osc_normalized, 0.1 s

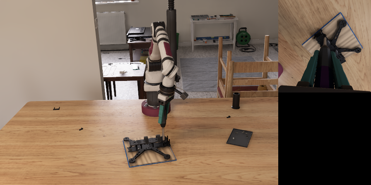R 417 51 159, -10 -16 -98, 87 -50 0, 28. Camera 1703 94 830, -92 -10 -38, -9 99 -6

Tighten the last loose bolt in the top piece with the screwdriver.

[0.000, 0.000, -0.004, 0.000, 0.000, 0.000, 1.00]
